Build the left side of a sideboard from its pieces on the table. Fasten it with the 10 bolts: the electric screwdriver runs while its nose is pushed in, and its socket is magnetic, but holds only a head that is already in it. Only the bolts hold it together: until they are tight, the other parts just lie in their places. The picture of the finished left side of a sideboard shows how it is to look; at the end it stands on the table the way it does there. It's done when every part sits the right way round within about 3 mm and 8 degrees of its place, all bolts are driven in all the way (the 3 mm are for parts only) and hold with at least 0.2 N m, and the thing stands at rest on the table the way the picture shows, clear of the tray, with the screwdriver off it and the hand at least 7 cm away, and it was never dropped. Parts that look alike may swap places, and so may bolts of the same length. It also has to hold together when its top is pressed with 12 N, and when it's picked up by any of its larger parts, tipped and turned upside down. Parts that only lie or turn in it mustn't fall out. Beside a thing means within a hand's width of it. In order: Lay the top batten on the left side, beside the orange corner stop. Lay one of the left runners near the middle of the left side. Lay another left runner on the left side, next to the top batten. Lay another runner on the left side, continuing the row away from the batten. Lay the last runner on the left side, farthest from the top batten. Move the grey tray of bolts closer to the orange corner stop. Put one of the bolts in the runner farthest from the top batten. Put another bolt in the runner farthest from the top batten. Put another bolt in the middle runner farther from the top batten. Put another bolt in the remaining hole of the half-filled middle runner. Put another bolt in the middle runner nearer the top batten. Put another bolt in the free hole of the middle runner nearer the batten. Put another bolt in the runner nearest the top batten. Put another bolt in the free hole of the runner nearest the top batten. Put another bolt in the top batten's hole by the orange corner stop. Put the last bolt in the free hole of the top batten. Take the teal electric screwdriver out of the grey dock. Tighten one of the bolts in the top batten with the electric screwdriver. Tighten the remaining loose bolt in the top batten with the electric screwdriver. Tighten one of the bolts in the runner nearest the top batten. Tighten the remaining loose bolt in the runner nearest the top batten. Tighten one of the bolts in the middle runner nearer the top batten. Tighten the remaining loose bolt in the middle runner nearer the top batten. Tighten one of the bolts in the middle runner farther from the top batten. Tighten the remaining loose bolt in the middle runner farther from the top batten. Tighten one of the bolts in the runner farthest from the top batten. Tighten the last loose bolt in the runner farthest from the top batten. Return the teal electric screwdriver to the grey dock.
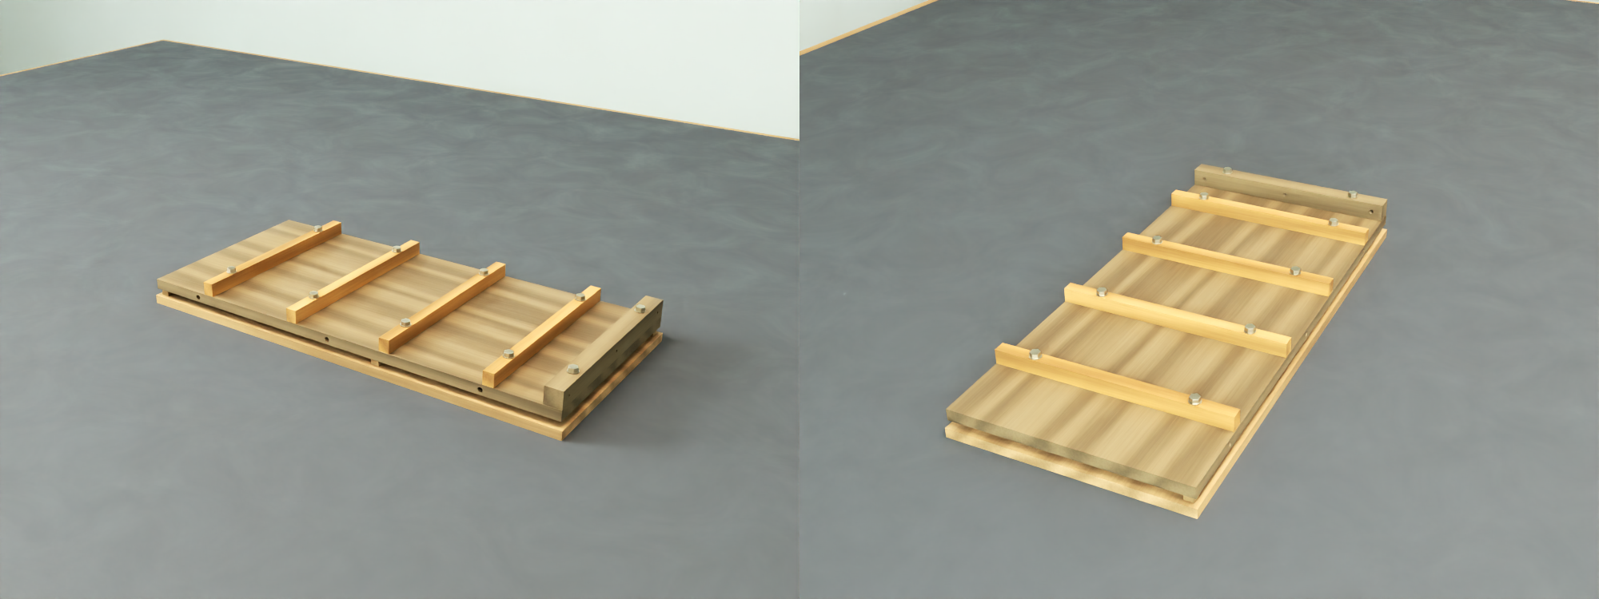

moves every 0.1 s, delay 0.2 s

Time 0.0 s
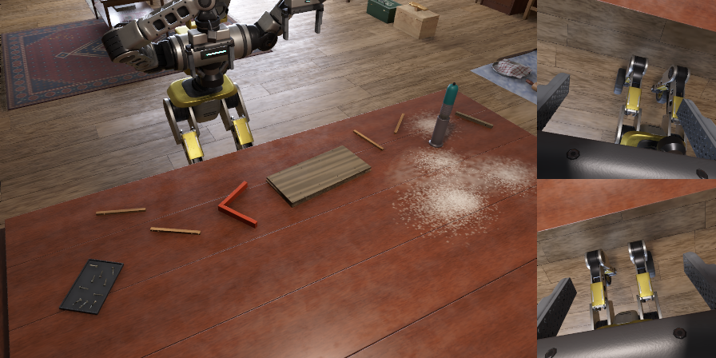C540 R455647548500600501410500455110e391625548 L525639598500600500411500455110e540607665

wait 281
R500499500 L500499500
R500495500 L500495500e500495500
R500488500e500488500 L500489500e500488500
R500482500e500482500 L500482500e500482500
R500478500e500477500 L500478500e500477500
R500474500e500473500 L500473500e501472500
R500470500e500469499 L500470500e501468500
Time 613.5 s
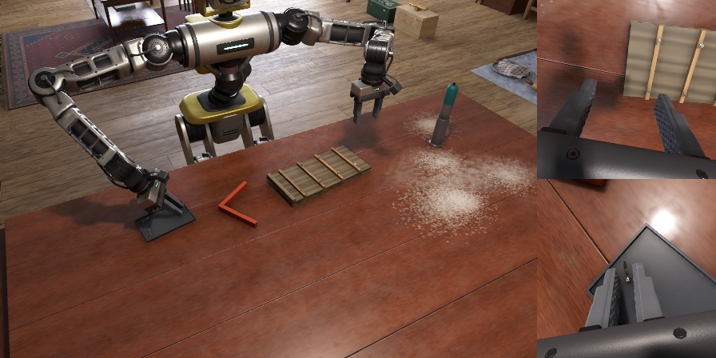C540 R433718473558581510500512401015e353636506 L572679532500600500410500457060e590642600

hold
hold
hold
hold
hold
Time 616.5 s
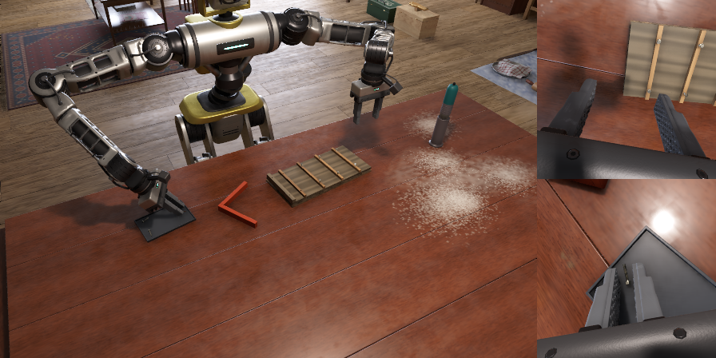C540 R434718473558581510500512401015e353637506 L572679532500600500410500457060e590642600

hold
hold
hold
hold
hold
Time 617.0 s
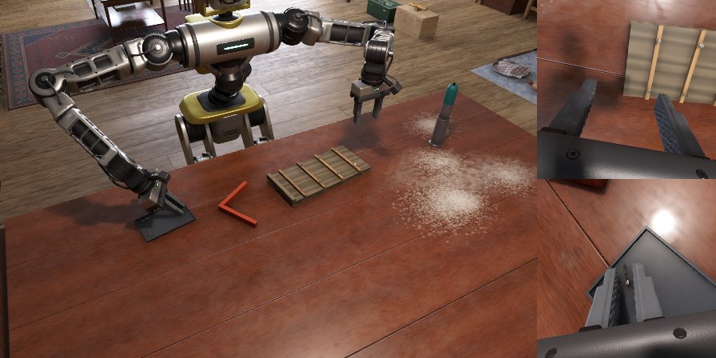C540 R434718473558581510500512401015e353637506 L572679532500600500410500457060e590642600

hold
hold
hold
hold
hold
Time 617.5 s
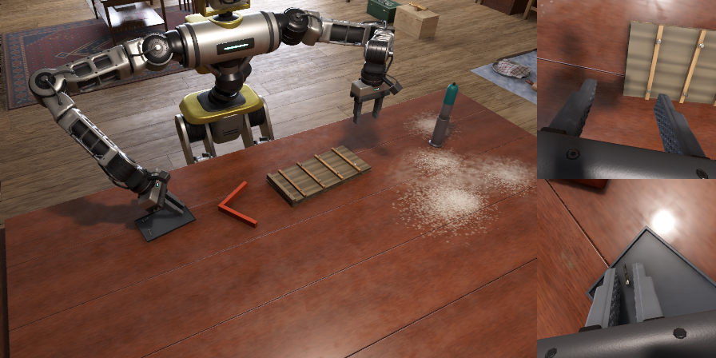C540 R434718473558581510500512401015e353637506 L572679532500600500410500457060e590642600

hold
hold
hold
hold
R500502500500500500485
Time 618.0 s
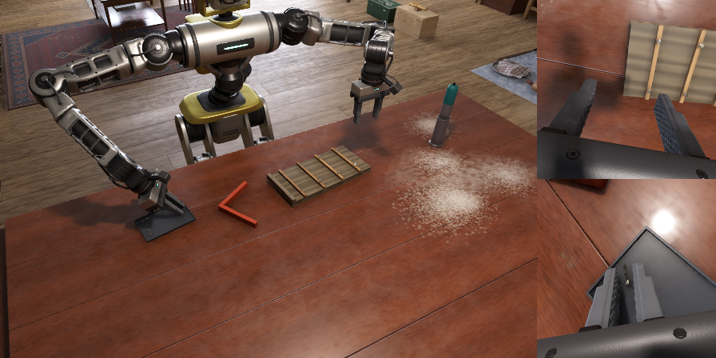C540 R434718473558581510500512401015e353637506 L572679532500600500410500457060e590642600

hold
hold
hold
hold
hold
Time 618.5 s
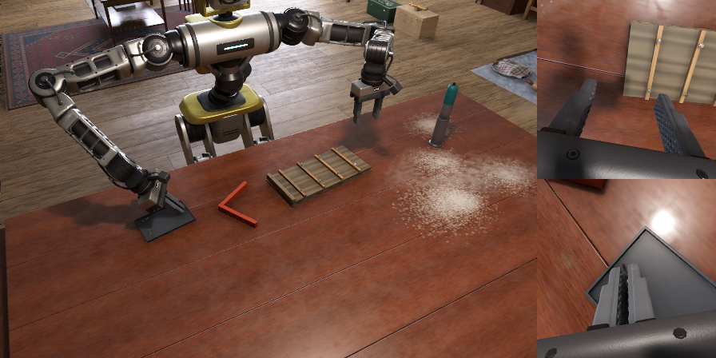C540 R434718473558581510500512401006e353637506 L572679532500600500410500457060e590642600

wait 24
R500500501
R500497500
R502492500501501500500
R507486501504505500500
R514482503509509501500
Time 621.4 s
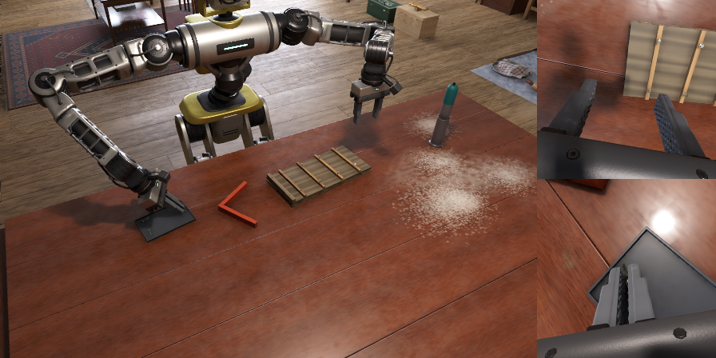C540 R434717473558581510500512401006e353636506 L572679532500600500410501457060e590642600

R523479504514515502500
R531479505519521503500
R537481506523525503500
R542484507526527503500
R543486507528529504500
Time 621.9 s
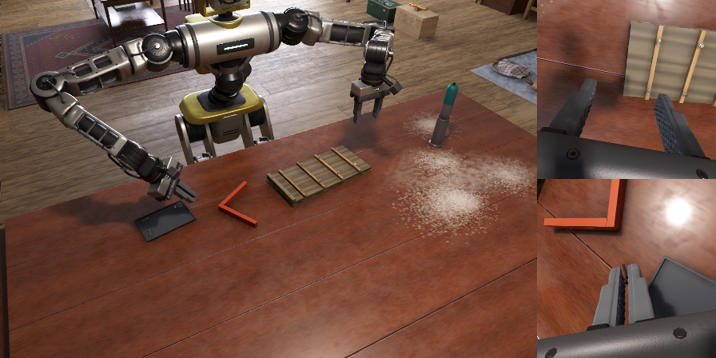C540 R445707475558580514473535410006e355638503 L572679532500600500410501457060e590642600

R543488506528529506500
R543491506528528506500e528516476
R543493506527528507500
R542493506527528508500
R541495506528527508500
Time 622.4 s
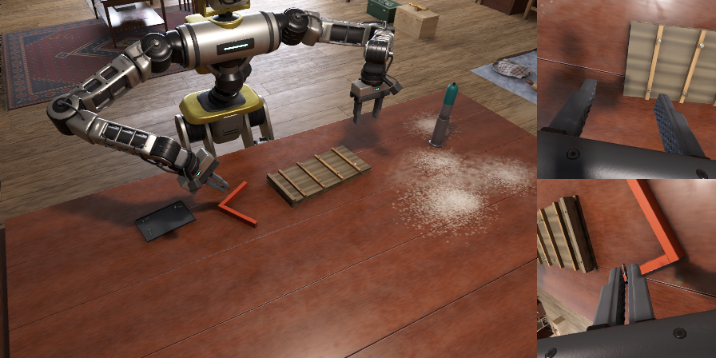C540 R471700479561576524431565469006e370650489 L572679532500600500410501457060e590642600

R541498506528527508500
R542500507528527509500
R542501507528526510500
R542503506528526511500
R542505506528525511500
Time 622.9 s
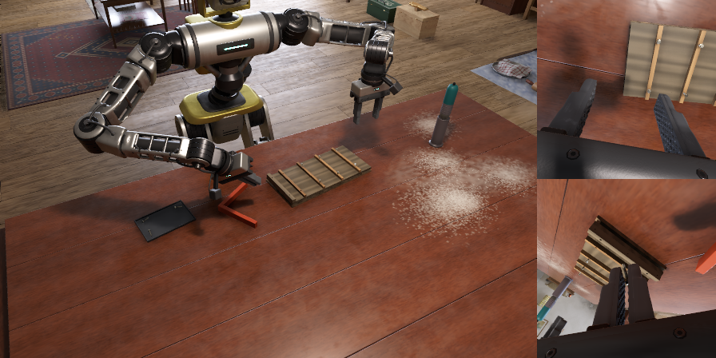C540 R494699482562571533422550539006e390657480 L572679532500600500410501457060e590642600

R540508507527524511500
R534512506524521510500e532507496
R527514504519517508500
R518513503512511506500
R510511503507506503500
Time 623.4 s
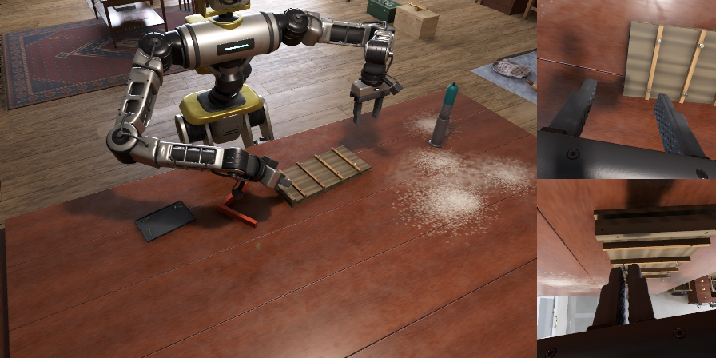C540 R514704485564566540442507581006e408662478 L572679532500600500410501457060e590642600

R504509501503503501500
R501506500
R500503500
hold
hold
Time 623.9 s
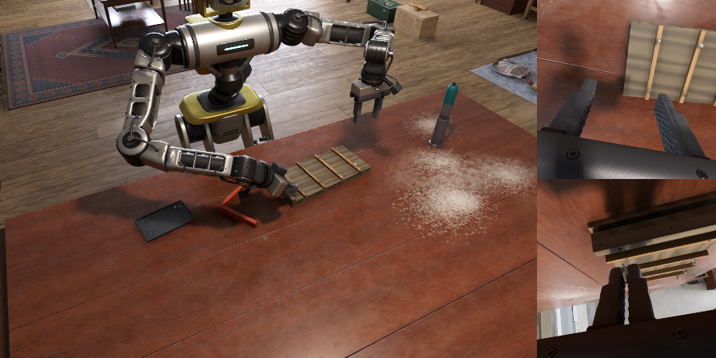C540 R516708486564565541447500585006e411665478 L572679532500600500410500457060e590642600

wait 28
R501501501501500501500
R505503503503500502500
R511504507505500504500e515506503
R511504508504500504500
R506502505502500502500
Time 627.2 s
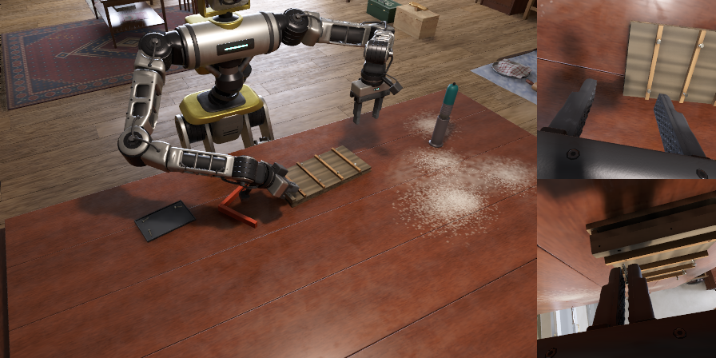C540 R518709487562566543446496584006e415666479 L572679532500600500410501457060e590642600

hold
hold
R500500500
hold
hold
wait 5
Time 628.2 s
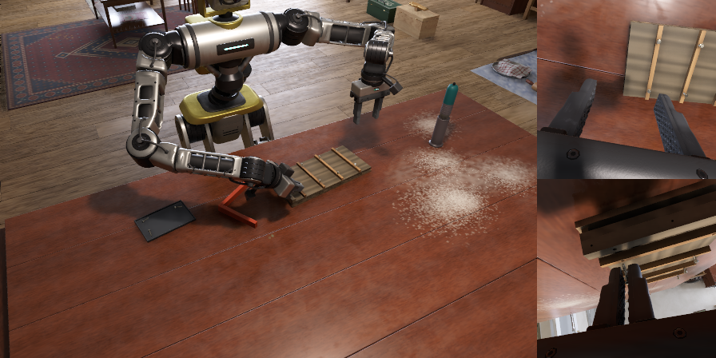C540 R520710489561566545447492584006e417666479 L572679532500600500410500457060e590642600

hold
hold
R500501500 L500501500
R500503500 L500503500
R500505500 L500506500e500506500
R500507500 L500507500
R500500500500500500500 L500500500
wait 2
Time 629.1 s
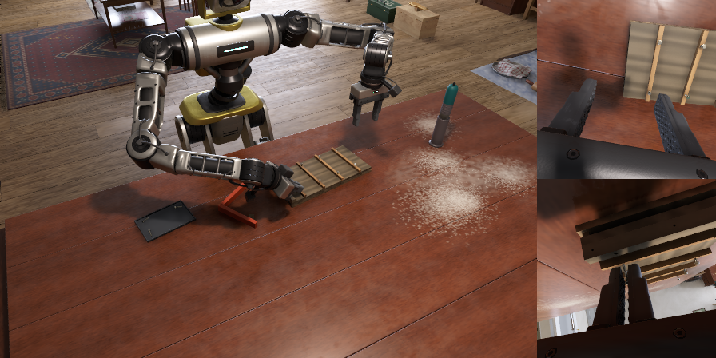C540 R520710489561565545446492584006e417668479 L572681532500600500410501457060e590644600

hold
hold
hold
hold
hold
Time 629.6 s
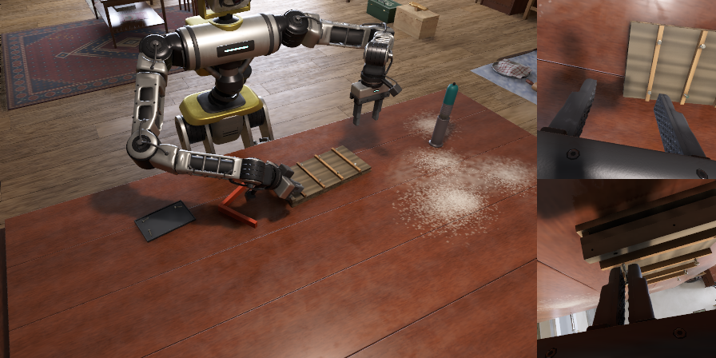C540 R520710489561566545446492584006e417668479 L572681532500600500410501457060e590643600

hold
hold
R500498500 L500499500
R500497500 L500497500e500495501
hold
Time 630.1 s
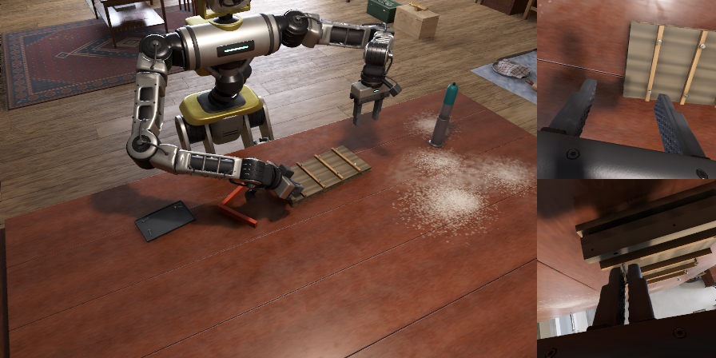C540 R520710489561566545446492584006e417668479 L572681532500600500410501457060e590643600

hold
hold
hold
hold
hold
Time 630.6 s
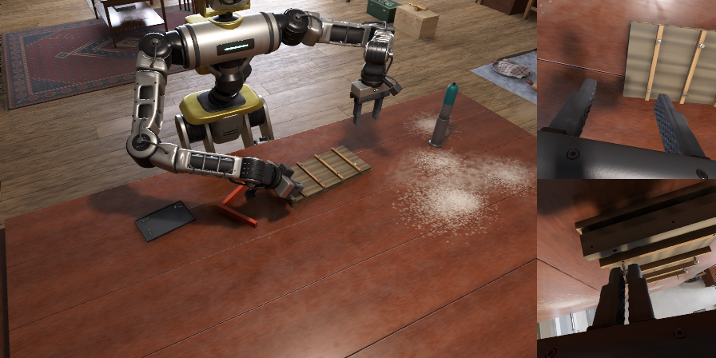C540 R520710489561566545446492584006e417667479 L572680532500600500410500457060e590642600

hold
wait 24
R500500499e501503502
hold
hold
hold
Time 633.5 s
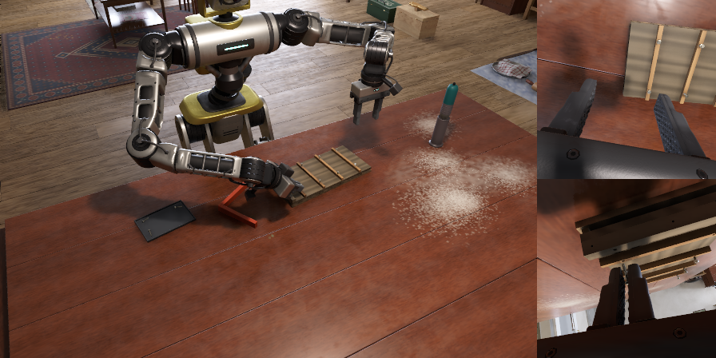C540 R520710489561566545446492584006e417667480 L572680532500600500410500457060e590642600

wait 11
R500501500 L500501500
R500504500 L500504500
R500506500e500508501 L500506500e500506500
R500506500 L500506500
R500500500e500497500 L500498500e500498500
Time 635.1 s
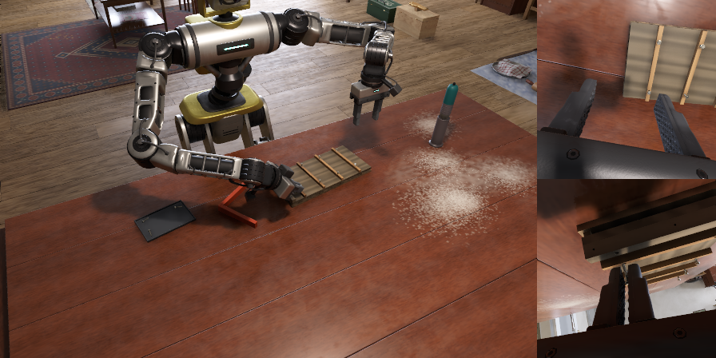C540 R520710488561565545446493584006e417669480 L572681532500600500410500457060e590643600

hold
L500499500
hold
hold
hold
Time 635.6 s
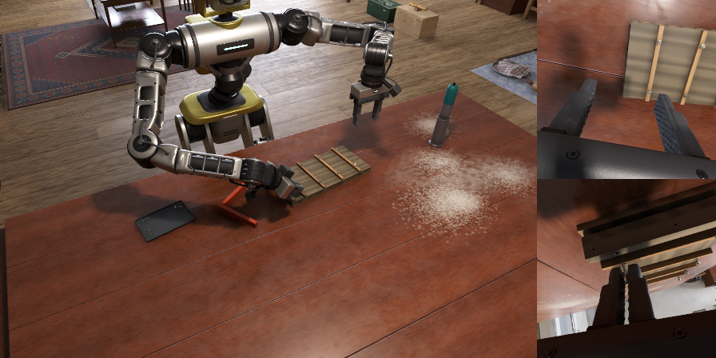C540 R520710489561566545446492584006e417668480 L572681532500600500410500457060e590642600

hold
hold
hold
R500499500 L500499500
R500498500 L500498500
R500497500 L500497500
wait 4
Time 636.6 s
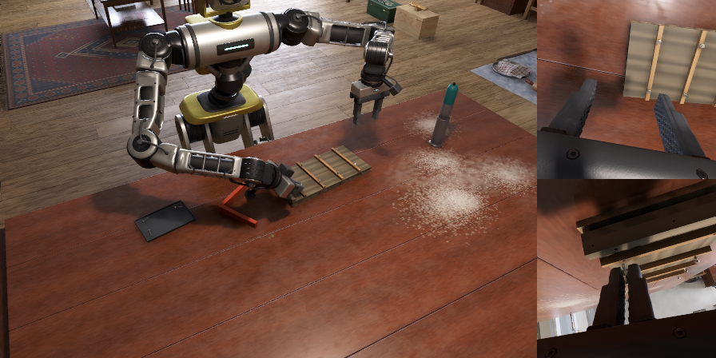C540 R520710489561566545446492584006e417668480 L572680532500600500410500457060e590642600

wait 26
R499500500
Re499503504
hold
hold
R499501500 L500501500
hold
hold
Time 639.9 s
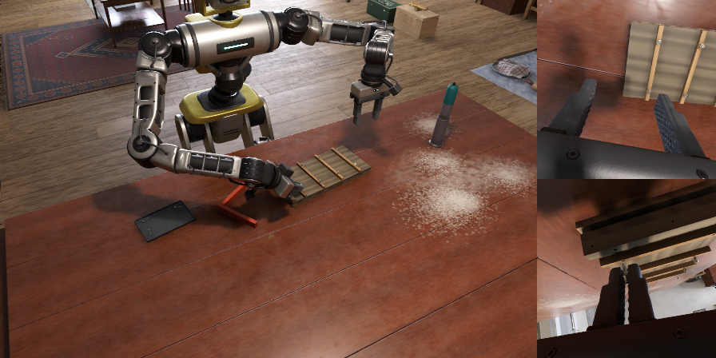C540 R520710489561566545446492584006e417668481 L572680532500600500410500457060e590642600

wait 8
R500501500 L500501500
R500503500 L500503500
R501506500e501506500 L500505500e500505500
R501507500 L500506500
R500505500 L500505500e500507500
R500502500 L500503500
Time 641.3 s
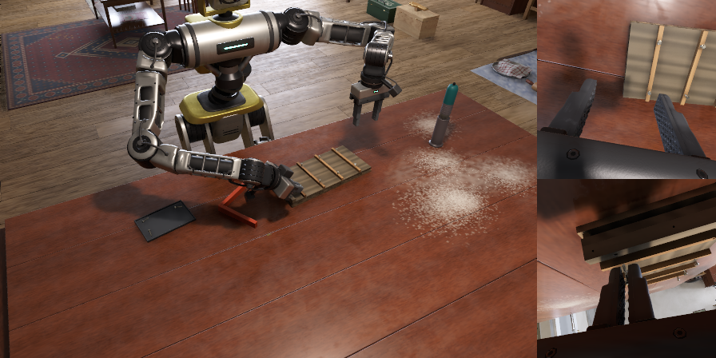C540 R520711489561566545446492584006e417670481 L572682532500600500410501457060e590642600

hold
hold
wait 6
R499500500501500501514
R499500500501500501505
R500500500500500500500
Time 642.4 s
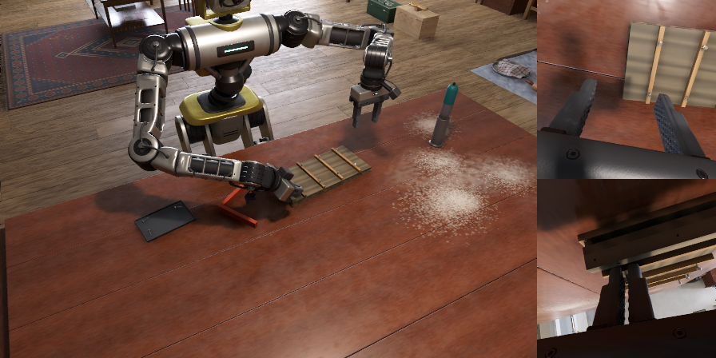C540 R520712489561566545446492584006e417671481 L572683532500600500410500457060e590644600

hold
hold
hold
hold
hold
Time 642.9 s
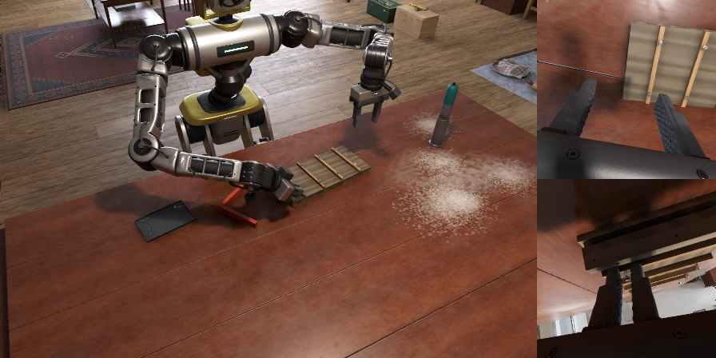C540 R520712489560566545446492584011e417671481 L572683532500600500410500457060e590644600

hold
hold
hold
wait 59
R500496500 L500497500
R500490500e499491499 L500490500e500490500
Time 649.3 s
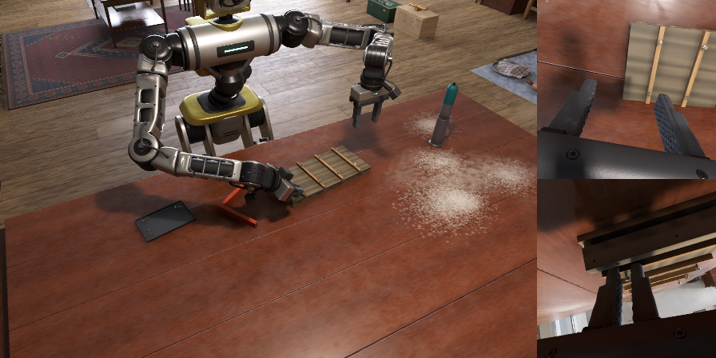C540 R520713489560566545446492584011e417671481 L572683532500600500410500457060e590644600

R500483500e500483500 L500483500e500482500
R500482500e500481501 L500482500e500481501
R500488500 L500488500
hold
hold
